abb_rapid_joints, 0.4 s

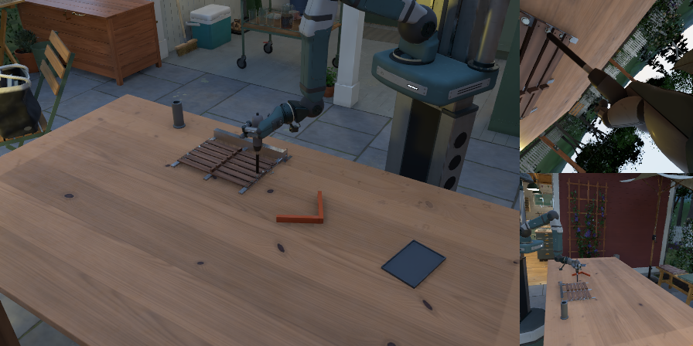R joints 11 58 122 -82 -91, 618 -138 176, 67 -74 -11, 73 68 -9, 0, tips 36 64 103, 20 37 69, 6 35 70. Torso joints 710. Base. Camera 1239 1015 880, -43 -71 -55, -85 52 -1
MoveAbsJ [10.5,58.3,121.9,-82.0,-90.6], vmax, fine, tool0;
g_MoveTo 0.0;
Set_thumb [35.7,63.5,103.2];
Set_index [20.1,36.7,68.8];
Set_middle [5.5,35.1,69.6];
Set_torso [710.5];
Set_base [0.0,0.0,0.0];

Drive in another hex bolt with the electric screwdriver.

MoveAbsJ [10.0,59.2,120.8,-81.6,-90.4], vmax, fine, tool0;
Set_thumb [34.8,65.8,102.0];
Set_index [20.5,45.5,57.3];
Set_middle [5.8,43.8,57.7];
